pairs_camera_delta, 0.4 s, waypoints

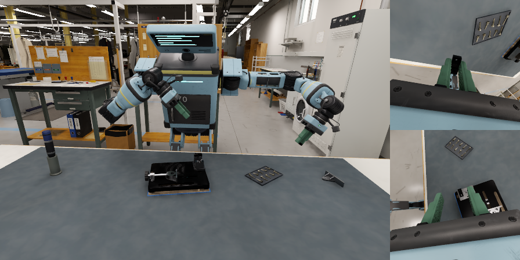R -36 -69 924, 67 72 21, -2 29 -96, 48. L 498 54 1010, -53 79 31, -82 -38 -43, 16. Base. Camera 1271, 1 -94 -33

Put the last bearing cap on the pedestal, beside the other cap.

R: position x=-1 y=-40 z=-8 rotation rx=+1.4 ry=+9.7 rz=-19.9 | L: position x=-122 y=-37 z=-23 rotation rx=-1.7 ry=-3.6 rz=+20.7 grip=-16 | base forward=+0 left=+0 turn_left=+0.0
